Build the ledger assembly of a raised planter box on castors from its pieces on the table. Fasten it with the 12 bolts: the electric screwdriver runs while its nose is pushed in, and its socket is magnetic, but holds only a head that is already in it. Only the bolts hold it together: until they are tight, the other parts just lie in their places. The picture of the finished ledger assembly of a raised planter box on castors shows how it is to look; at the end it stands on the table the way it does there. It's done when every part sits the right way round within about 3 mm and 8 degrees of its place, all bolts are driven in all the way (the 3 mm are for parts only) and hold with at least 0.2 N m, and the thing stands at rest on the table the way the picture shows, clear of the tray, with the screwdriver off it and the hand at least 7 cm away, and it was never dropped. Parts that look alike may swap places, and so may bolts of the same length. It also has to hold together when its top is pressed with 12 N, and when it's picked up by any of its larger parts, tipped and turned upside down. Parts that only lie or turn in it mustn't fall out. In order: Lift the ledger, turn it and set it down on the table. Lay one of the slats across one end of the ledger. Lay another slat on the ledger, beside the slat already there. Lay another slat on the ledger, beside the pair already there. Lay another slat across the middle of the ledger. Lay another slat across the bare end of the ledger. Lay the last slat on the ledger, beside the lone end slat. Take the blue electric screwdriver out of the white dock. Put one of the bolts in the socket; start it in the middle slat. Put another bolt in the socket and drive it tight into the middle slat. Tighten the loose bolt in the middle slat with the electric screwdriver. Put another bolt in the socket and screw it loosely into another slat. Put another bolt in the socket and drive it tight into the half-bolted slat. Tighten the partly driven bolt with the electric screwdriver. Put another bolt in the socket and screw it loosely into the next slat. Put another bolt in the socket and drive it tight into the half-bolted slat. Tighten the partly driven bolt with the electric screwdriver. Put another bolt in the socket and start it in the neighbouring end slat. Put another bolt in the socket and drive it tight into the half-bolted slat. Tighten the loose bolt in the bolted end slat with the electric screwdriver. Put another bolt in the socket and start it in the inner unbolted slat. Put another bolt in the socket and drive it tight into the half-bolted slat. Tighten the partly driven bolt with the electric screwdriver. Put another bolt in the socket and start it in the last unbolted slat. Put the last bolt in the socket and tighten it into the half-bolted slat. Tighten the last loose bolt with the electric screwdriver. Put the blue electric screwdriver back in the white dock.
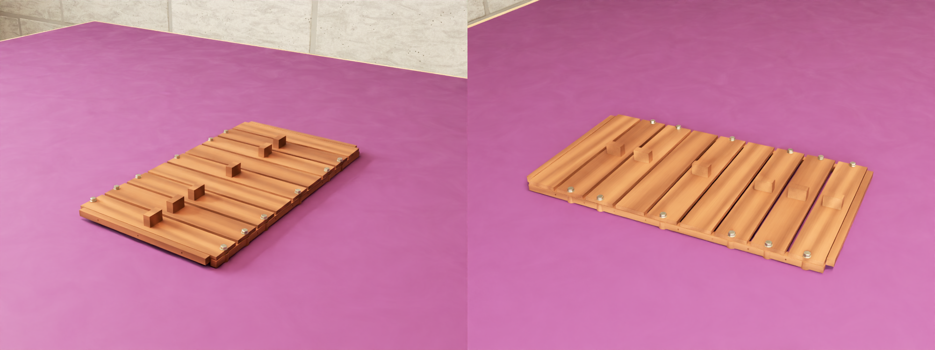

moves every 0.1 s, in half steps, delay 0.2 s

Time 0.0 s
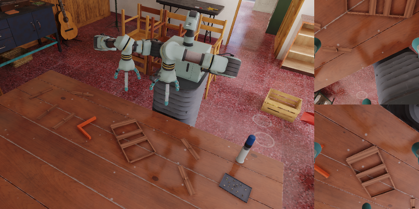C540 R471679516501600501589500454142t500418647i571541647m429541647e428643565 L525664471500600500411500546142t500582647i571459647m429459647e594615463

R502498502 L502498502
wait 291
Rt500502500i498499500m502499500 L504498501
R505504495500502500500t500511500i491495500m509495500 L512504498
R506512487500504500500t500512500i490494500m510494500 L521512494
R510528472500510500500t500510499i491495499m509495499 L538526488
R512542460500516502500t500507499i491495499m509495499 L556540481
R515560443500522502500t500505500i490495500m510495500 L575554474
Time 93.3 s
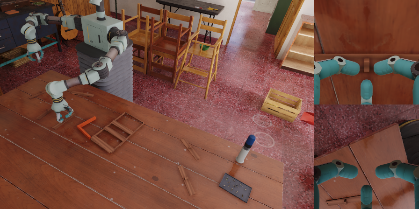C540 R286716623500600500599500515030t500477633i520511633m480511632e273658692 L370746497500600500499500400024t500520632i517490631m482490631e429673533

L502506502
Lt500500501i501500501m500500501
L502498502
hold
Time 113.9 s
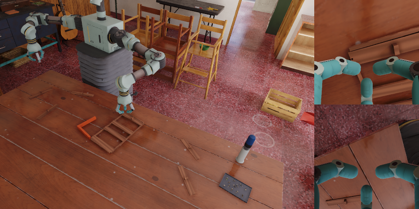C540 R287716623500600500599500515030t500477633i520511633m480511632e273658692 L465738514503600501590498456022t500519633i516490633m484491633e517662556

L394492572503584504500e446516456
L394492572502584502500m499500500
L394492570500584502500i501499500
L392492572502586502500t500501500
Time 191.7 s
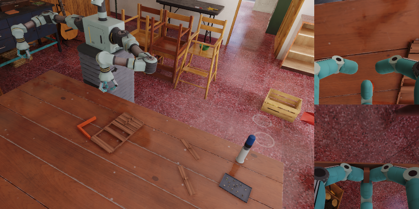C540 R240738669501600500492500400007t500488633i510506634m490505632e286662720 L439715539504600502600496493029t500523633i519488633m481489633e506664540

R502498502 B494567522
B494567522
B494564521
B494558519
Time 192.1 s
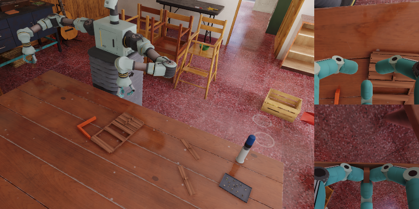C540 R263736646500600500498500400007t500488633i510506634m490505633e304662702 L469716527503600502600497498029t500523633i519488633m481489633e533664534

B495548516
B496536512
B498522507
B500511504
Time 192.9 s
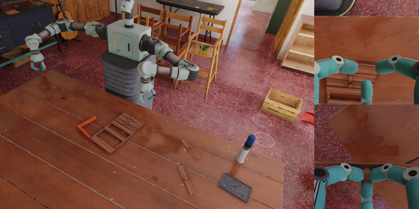C540 R287738623501600500504500400007t500488633i510506634m490505633e328662679 L500715518504600502600496505029t500523633i519488633m481489633e567664527

B502560519
B502566521
B502568522
B503566521
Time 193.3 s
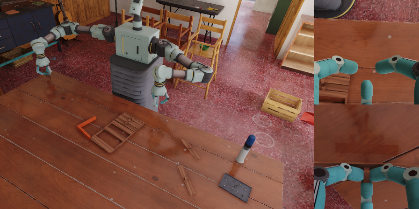C540 R307736605500600500508500400007t500488633i510506634m490505633e342662665 L525716509503600503600497509029t500523633i519488633m481489633e588664524

B502562520
B502554517
B501544514
B501530510
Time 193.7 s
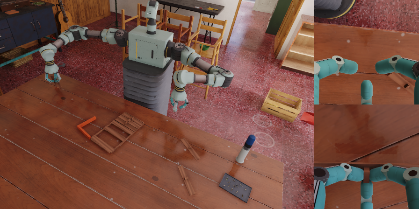C540 R331736583500600500514500401007t500488633i510506634m490506633e363662645 L554716500503600503599497515029t500523633i519488633m481489633e616664517

B501516505
B501509503
B503515504
B505528509
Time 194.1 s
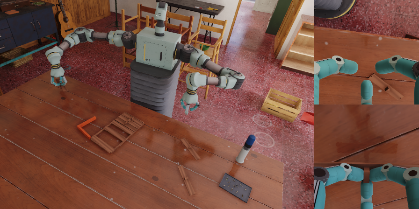C540 R342736575500600500516500401007t500488633i510506634m490505633e375662635 L567716497502600503598497517029t500523633i519488633m481489633e631664515

B508542514
B509554518
B510563520
B511567521
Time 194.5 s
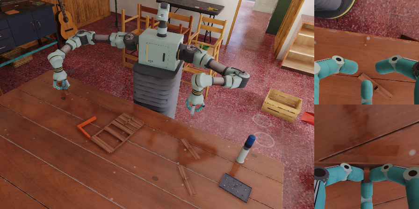C540 R352737564501600500519500402007t500488633i510506634m490505633e382662627 L579715493503600503598496520029t500523633i519488633m481489633e642664513

B511567522
B511564521
B510558519
B508549516
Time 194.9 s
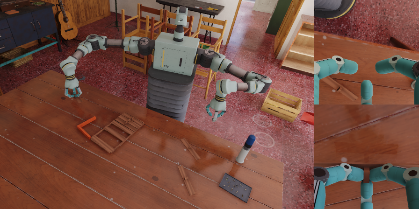C540 R379736541500600500525500403007t500488633i510506634m490505633e404662607 L610716483502600503597497526029t500523633i519488633m481489633e670664508

B506537513
B504523508
B502511504
B503510503
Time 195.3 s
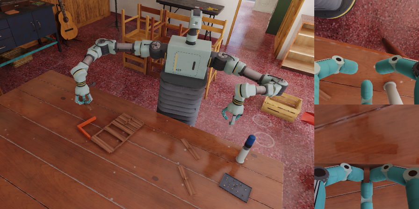C540 R399736526500600500529501404007t500488633i510506634m490506633e422662592 L632716478502600503595497530029t500523633i519488633m481489633e692664505

B507520507
B511534511
B515547516
B518557519
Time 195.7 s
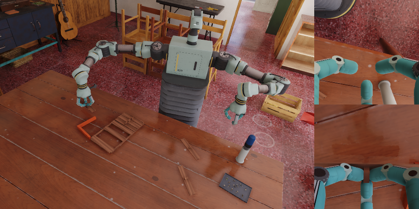C540 R402738522501600500530499405007t500488633i510506634m490505633e427662587 L636715477503600502595496531029t500523633i519488633m481489633e698664504

B520564521
B520565521
B519564521
B518559520
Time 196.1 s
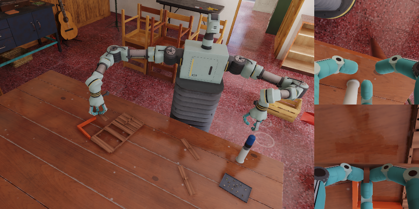C540 R429736500500600500535500406007t500488633i510506634m490505633e446662569 L665716468502600503593497536029t500523633i519488633m481489633e722664500

B516552517
B513542514
B509530510
B505516506
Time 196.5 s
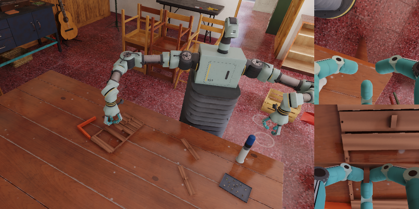C540 R453736482500600500540500408007t500488633i510506634m490505633e469662550 L691716461502600503591497541029t500523633i519488633m481489633e747664495

hold
hold
hold
hold
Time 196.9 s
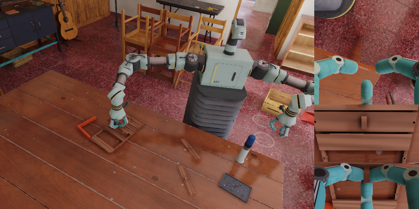C540 R460736477500600500541500409007t500488633i510506634m490505633e477662544 L698716460502600503591497542029t500523633i519488633m481489633e756664494

hold
hold
hold
hold
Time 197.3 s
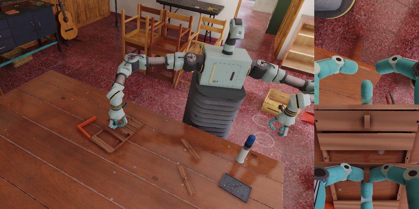C540 R460737477500600500541500409007t500488633i510506634m490505633e477662544 L697716460502600503591497542029t500523633i519488633m481489633e756664495

hold
hold
hold
hold
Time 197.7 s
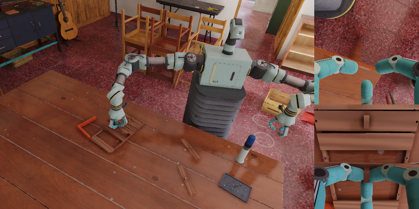C540 R460737477500600500541500409007t500488633i510506634m490505633e477662544 L697716460502600503591497542029t500523633i519488633m481489633e756664495

Rm501500500
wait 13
Rm501500499
hold
hold
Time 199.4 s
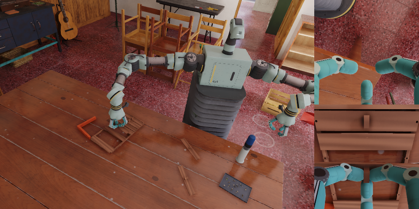C540 R460737477500600500541500409007t500488633i510506634m491506633e477662544 L697716460502600503591497542029t500523633i519488633m481489633e756664495

hold
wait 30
Rm500499500
hold
hold
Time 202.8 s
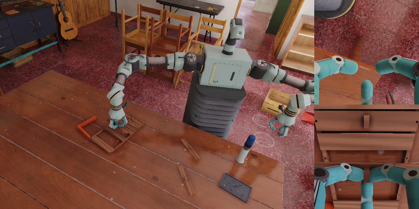C540 R460737477500600500541500409007t500488633i510506634m491506632e477662544 L697716460502600503591497542029t500523633i519488633m481489633e756664495

hold
Rm501500500
hold
hold
hold
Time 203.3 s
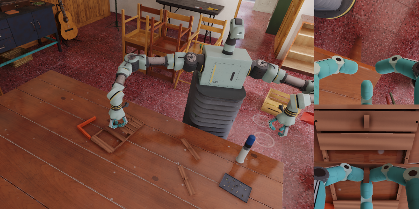C540 R460737477500600500541500409007t500488633i510506634m490505633e477662544 L697716460502600503591497542029t500523633i519488633m481489633e756664495

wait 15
R502500502
R502506502
R500518502500498500500m501500499
R500530502
R501540504500496500500
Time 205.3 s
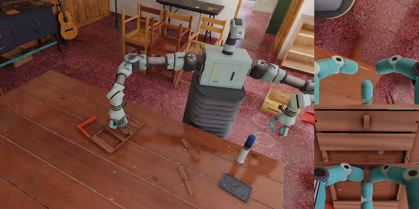C540 R460737477500600500541500409007t500488633i510506634m490506633e477662544 L697716460502600503591497542029t500523633i519488633m481489633e756664495

R501542504
R501538504500496498500
R502526502
R502516502
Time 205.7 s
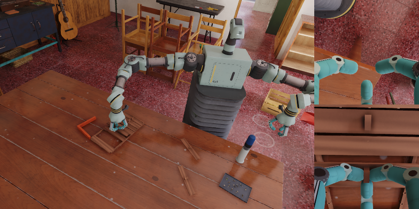C540 R459744477501600501543500410007t500488633i510506634m491506632e477664542 L697716460502600503591497542029t500523633i519488633m481489633e756664495

R502506500498500500500
Rt500502499i498497498
Rt500501500i500500499m499500500
Rt500498500i502501500
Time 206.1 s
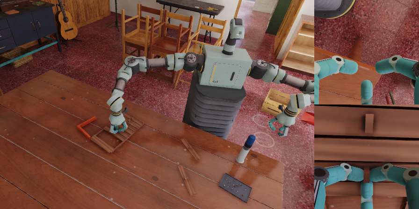C540 R460748477502600500544500410007t500488633i510506633m491506632e477665541 L697716460502600503591497542029t500523633i519488633m481489633e756664495

Rt500496500i504502500m497502500
Rt500494500i505503500m496503500
Rt500494500i505503500m495503500
Rt500495500
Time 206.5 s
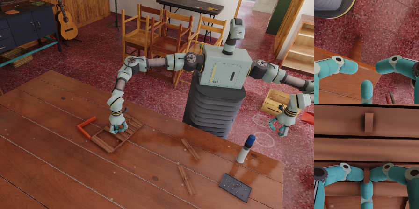C540 R460748477501600500544499410011t500486633i512507633m489506632e477665542 L697716460502600503591497542029t500523633i519488633m481489633e756664495

hold
hold
Rt500501500
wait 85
R503492504
R503486504
R505474503500498500500
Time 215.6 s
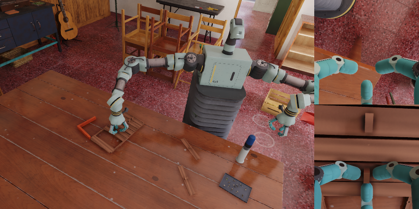C540 R460748477501600500544499410020t500481632i516509633m485509632e477665542 L697716460502600503591497542029t500523633i519488633m481489633e756664495

R508464501500496500500
R524458496500486500500
R541456491500474500500m499500500
R568464483500454500500
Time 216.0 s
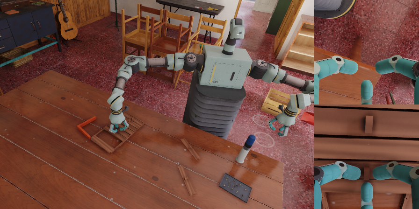C540 R460745477501600500545499411020t500481632i516509633m485509632e477664543 L697716460502600503591497542029t500523633i519488633m481489633e756664495

R589472477500440500500t500499500i501500500m499501500
R609484474500426500500
R619488472500420500500m499501500
R625490471500418500500
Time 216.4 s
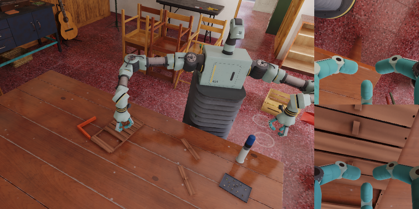C540 R469739475501600500564499423021t500481632i516509633m484509632e477663543 L697716460502600503591497542029t500523633i519488633m481489633e756664495

R625490471500418500500t500499500m499500500
R625492471500416500500
R623492472500416498500i501501500m499500500
R625492471500416498500e515518431
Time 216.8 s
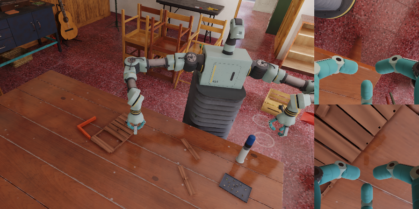C540 R490737470501600500592500461023t500480632i517509633m483510632e477665538 L697716460502600503591497542029t500523633i519488633m481489633e756664495

R625490471500416498500t500499500i501501500m499501500
R625490473500416500500
R625490473498416500500i501500500
R625492473500418500500m499500500
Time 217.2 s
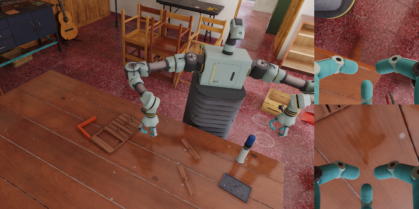C540 R511736464501600501599499511025t500480632i518510633m482510632e480669527 L697716460502600503591497542029t500523633i519488633m481489633e756664495

R625492471500418500500t500499500i501501500m499500500
R625492471500418500500
R623492472500416498500i501501500m499501500
R623490470500416498500
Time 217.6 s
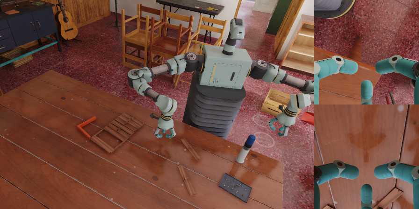C540 R533735459500600501582499557026t500479632i518510633m481511632e486672511 L697716460502600503591497542029t500523633i519488633m481489633e756664495

R621492470500418498500t500499500
R615496471500422500500
R605504475500430500500
R584514482500442500500
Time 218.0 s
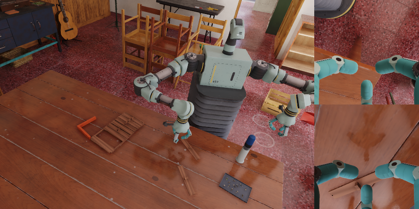C540 R554734454501600501544499590029t500478632i519511633m481511633e496672494 L697716460502600503591497542029t500523633i519488633m481489633e756664495

R561522490500458498500
R536524496498476498500
R516522499498488498500
R504514501
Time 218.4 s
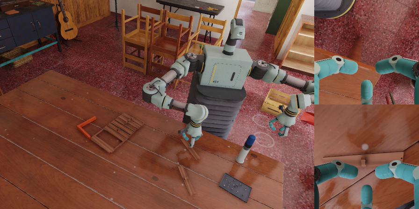C540 R570736450500600501508499600029t500477632i519511633m481511633e508673481 L697716460502600503591497542029t500523633i519488633m481489633e756664495

R500506500
hold
hold
hold
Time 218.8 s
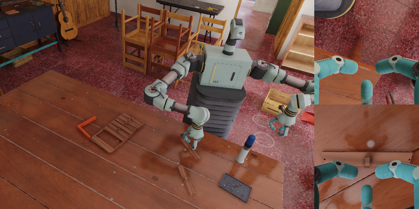C540 R572739449501600501503499600029t500477632i519511633m481511633e509675480 L697716460502600503591497542029t500523633i519488633m481489633e756664495

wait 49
R498500502
R498506502
R497514505t500501500i499499499m501499500
R497526505t500502500i497498499m502498499
R495534505i497498499
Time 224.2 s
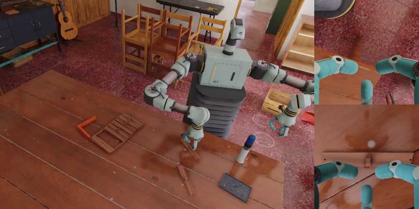C540 R572740449501600500503500600029t500477632i519511633m481511633e509675480 L697716460502600503591497542029t500523633i519488633m481489633e756664495

R494538503m502499499
R496536503t500501499
R498528502i499499499
R498518502t500501500m501499500
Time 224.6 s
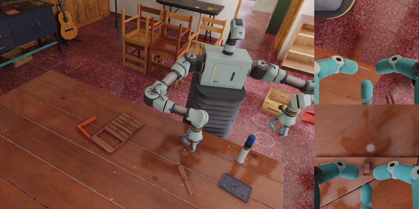C540 R572745450501600500503500600024t500479632i517510632m482510632e509678481 L697716460502600503591497542029t500523633i519488633m481489633e756664495

Rt500500501i501501501m500500501
hold
hold
Rt500505500i496498500m504498500
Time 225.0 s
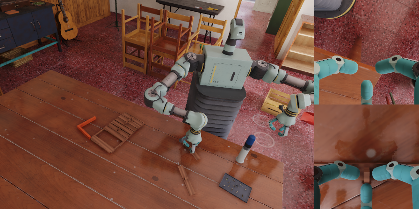C540 R572749450501600500503500600022t500480632i516509631m483509632e510681482 L697716460502600503591497542029t500523633i519488633m481489633e756664495

hold
R500498502t500505500i496497500m504498500
Rt500504500i496497500m504498500
Rt500504500i496497500m504498500
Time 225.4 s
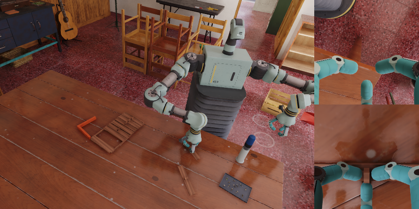C540 R572749450501600500503500600016t500484632i514508632m486508632e509681482 L697716460502600503591497542029t500523633i519488633m481489633e756664495

Rt500504500i496498500m504498500
Rt500499500i500500499m504498500
Rt500500499i498499498m501499499
Rt500501499i497498498m502499498
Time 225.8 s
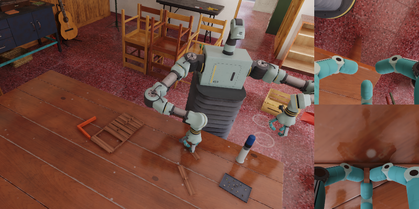C540 R572749449501600500503500600008t500488633i511506633m490506633e510681482 L697716460502600503591497542029t500523633i519488633m481489633e756664495

Rt500502499m500500499
Ri498498499
Rt500502499
hold
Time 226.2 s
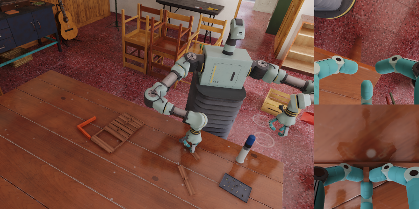C540 R572749450501600500503500600008t500487632i510506632m491505632e510681482 L697716460502600503591497542029t500523633i519488633m481489633e756664495

hold
Rm501499499
hold
Ri499497499
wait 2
R498496502
R498488502
R498478502500502500500
R494462503500504500500
R486452502500508500500
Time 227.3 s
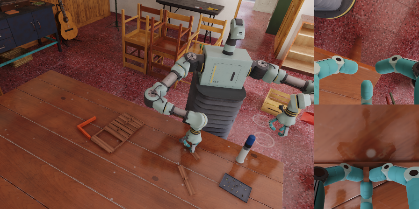C540 R572749450501600500503500600008t500487633i510506633m491505632e509681482 L697716460502600503591497542029t500523633i519488633m481489633e756664495

R466448504500518500500m500500501
R446454503500532500500
R418468505500550500500
R396480507502562500500m501499499
